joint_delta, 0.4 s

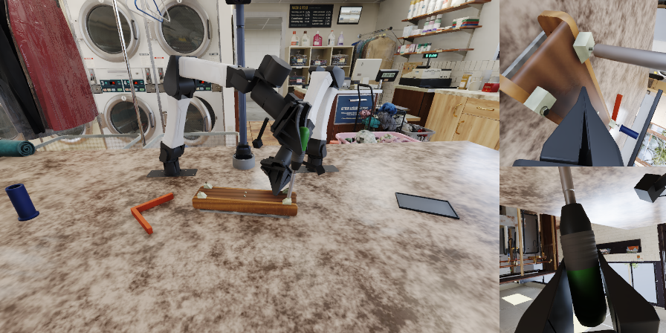R joints 56 21 77 24 95 -4, 382 143 968, 54 65 -53, -80 59 -10, 33. L joints 44 -14 158 -17 91 -99, 344 92 821, 59 -55 -59, 31 -52 79, 0. Camera 922 -11 1167, -91 4 -41, 5 100 -1

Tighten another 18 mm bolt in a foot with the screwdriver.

R494487528469489505490
